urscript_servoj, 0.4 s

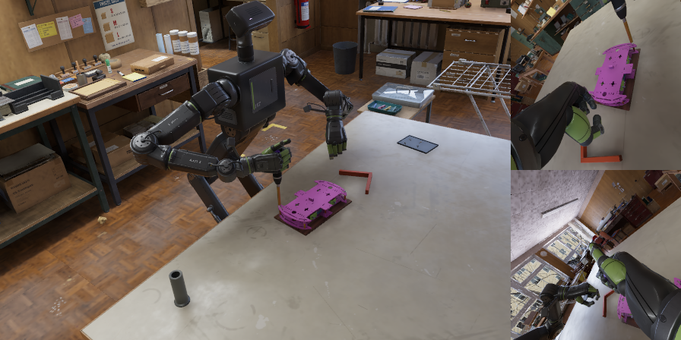R joints -42 73 18 125 7 29 145, 358 -210 1028, 0 100 4, 100 0 6, 0, tips 66 95 80, 22 46 77, 5 43 76, -11 41 74, -29 43 75. L joints 42 24 -48 120 48 -86 12, 402 10 891, 0 0 -100, -58 82 0, 4, tips 17 -33 107, 18 -61 108, 6 -44 74, -10 -40 66, -22 -39 59. Torso joints 390. Base. Camera 1193 -1265 1759, -59 62 -52, 76 64 -9
servoj([-0.7335, 1.2760, 0.3222, 2.1821, 0.1246, 0.5021, 2.5273]) # right
rq_move(255) # right
set_thumb([0.066, 0.095, 0.080]) # right
set_index([0.022, 0.046, 0.077]) # right
set_middle([0.005, 0.043, 0.076]) # right
set_ring([-0.011, 0.041, 0.074]) # right
set_little([-0.029, 0.043, 0.075]) # right
servoj([0.7369, 0.4224, -0.8321, 2.1013, 0.8298, -1.5084, 0.2167]) # left
rq_move(244) # left
set_thumb([0.017, -0.033, 0.107]) # left
set_index([0.018, -0.061, 0.108]) # left
set_middle([0.006, -0.044, 0.074]) # left
set_ring([-0.010, -0.040, 0.066]) # left
set_little([-0.022, -0.039, 0.059]) # left
set_torso([0.390])
set_base([0.000, 0.000, 0.0000])

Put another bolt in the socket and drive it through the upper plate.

servoj([-0.7279, 1.2777, 0.3119, 2.1804, 0.1241, 0.5004, 2.5195]) # right
set_thumb([0.065, 0.096, 0.079]) # right
set_index([0.022, 0.046, 0.073]) # right
set_middle([0.005, 0.044, 0.072]) # right
set_ring([-0.011, 0.042, 0.072]) # right
set_little([-0.029, 0.044, 0.075]) # right
rq_move(243) # left
set_index([0.018, -0.060, 0.108]) # left
set_little([-0.022, -0.039, 0.060]) # left
set_base([0.000, 0.000, 0.0004])
